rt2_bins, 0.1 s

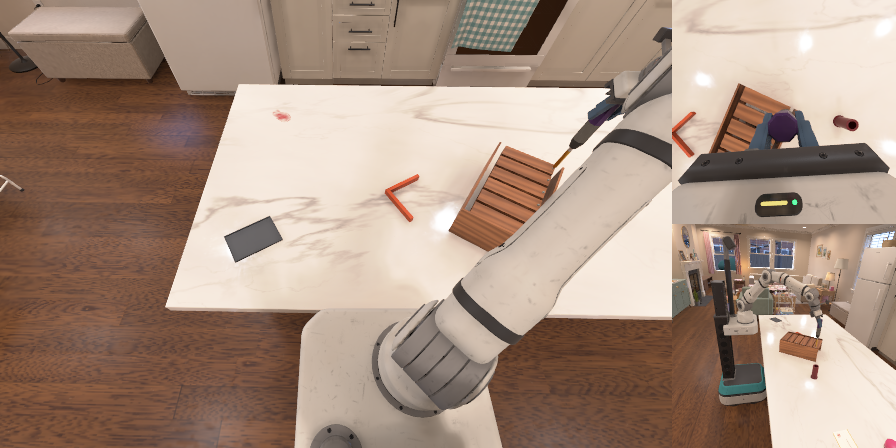R 592 -491 303, 38 -3 -93, -9 -100 0, 30. Base. Head 0 58. Camera -7 150 759, 53 0 -85, 0 -100 0

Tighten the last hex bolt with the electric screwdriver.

0 128 128 127 128 128 128 255 128 128 128 128 128
